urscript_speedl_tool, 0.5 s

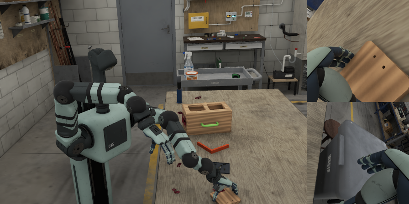R 2 563 972, 0 100 0, 76 0 -64, 81, tips 13 -10 103, 18 89 104, 3 89 105, -11 90 102. L 276 883 1138, -1 100 -1, -93 -1 -38, 81, tips 12 16 99, 18 -98 98, 3 -100 98, -10 -100 97. Base. Camera 892, -2 34 94, 100 5 0

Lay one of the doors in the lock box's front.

speedl(in_tool([0.000, 0.000, 0.000, 0.00, 0.00, 0.00]), a=5) # right
rq_move(0) # right
set_thumb([0.000, 0.000, 0.000]) # right
set_index([0.000, 0.000, 0.000]) # right
set_middle([0.000, 0.000, 0.000]) # right
set_ring([0.000, 0.000, 0.000]) # right
speedl(in_tool([-0.001, -0.001, 0.006, 0.00, 0.00, 0.00]), a=5) # left
rq_move(0) # left
set_thumb([0.000, 0.009, -0.002]) # left
set_index([0.000, -0.002, 0.000]) # left
set_middle([0.000, 0.002, 0.002]) # left
set_ring([0.000, 0.000, 0.000]) # left
set_base([0.000, 0.000, 0.000])
